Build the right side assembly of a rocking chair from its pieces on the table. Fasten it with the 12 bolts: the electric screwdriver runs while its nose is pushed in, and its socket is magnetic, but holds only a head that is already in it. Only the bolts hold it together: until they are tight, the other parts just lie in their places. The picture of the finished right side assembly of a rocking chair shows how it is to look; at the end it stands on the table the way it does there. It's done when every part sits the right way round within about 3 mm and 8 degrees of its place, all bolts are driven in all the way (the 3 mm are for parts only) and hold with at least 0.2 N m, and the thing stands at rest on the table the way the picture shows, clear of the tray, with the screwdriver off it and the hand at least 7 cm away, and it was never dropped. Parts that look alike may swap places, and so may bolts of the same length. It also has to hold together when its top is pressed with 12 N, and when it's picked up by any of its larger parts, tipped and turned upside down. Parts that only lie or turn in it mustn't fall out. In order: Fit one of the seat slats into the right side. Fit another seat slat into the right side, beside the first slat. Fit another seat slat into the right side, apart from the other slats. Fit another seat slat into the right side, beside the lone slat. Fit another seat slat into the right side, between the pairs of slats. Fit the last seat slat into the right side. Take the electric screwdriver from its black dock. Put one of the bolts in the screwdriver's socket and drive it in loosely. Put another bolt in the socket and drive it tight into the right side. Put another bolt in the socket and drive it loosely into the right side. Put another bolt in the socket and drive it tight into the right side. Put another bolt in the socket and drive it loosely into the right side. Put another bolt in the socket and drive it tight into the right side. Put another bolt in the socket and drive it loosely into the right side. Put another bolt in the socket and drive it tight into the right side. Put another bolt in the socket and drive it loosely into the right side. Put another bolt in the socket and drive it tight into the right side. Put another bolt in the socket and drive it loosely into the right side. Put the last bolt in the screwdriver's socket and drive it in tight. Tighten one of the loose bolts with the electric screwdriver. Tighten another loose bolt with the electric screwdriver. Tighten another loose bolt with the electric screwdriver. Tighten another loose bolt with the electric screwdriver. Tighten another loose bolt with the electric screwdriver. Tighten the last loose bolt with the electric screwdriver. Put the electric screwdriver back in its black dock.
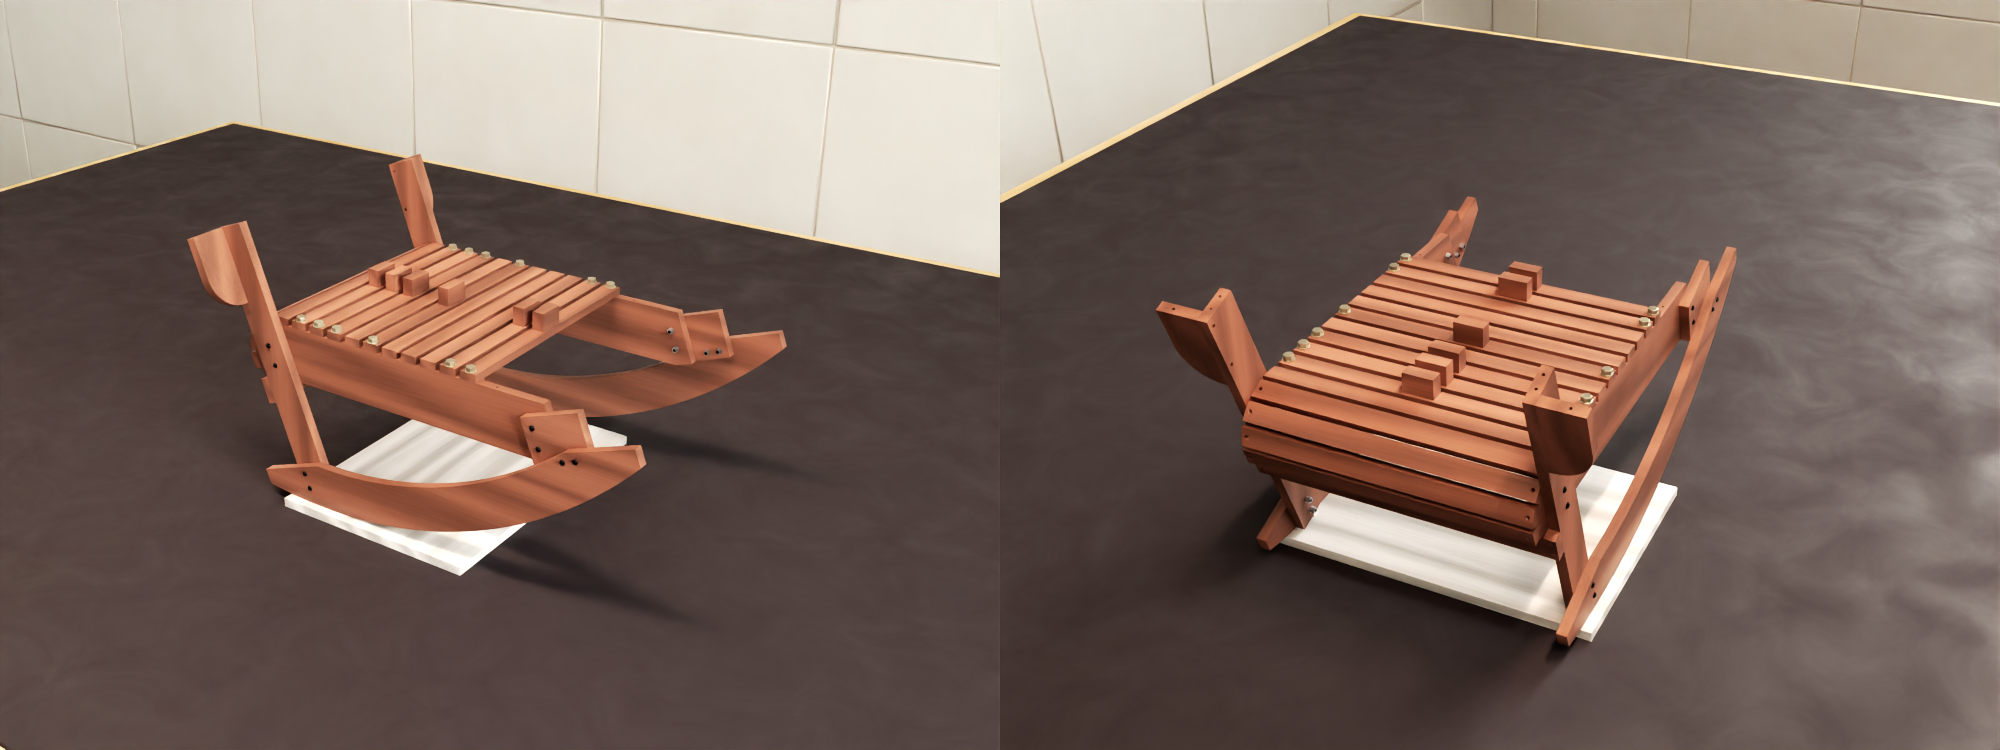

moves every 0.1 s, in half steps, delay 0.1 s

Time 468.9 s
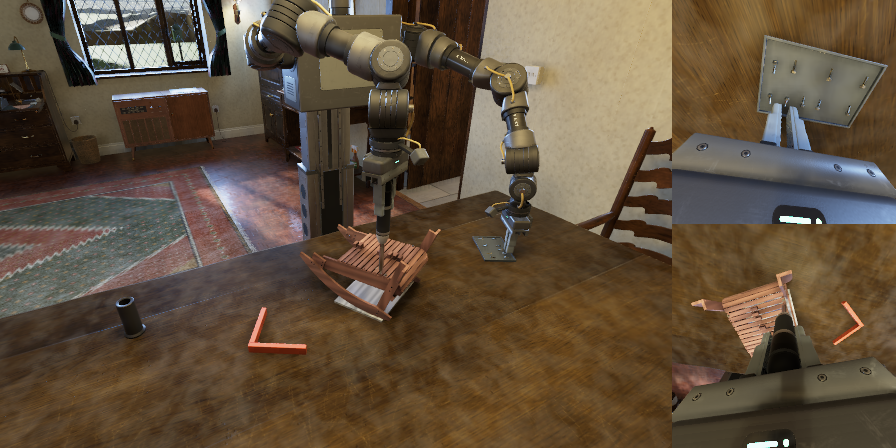C527 R527589434500600500440501420031e479496468 L635658501500600500509500600010e629540542

R501498498
R500498500
hold
hold
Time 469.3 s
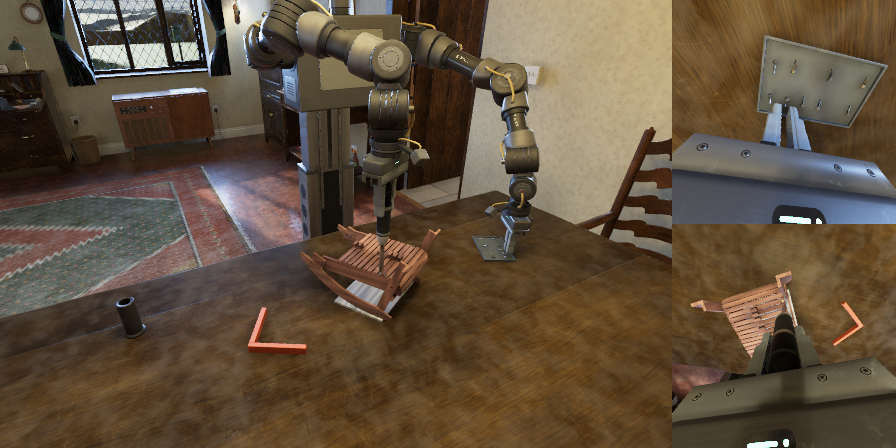C527 R527589434500600500440501420031e479497469 L635658501500600500509500600010e629540542

R500498500
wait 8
R499498502
R498500501
hold
R498500501
R499500502
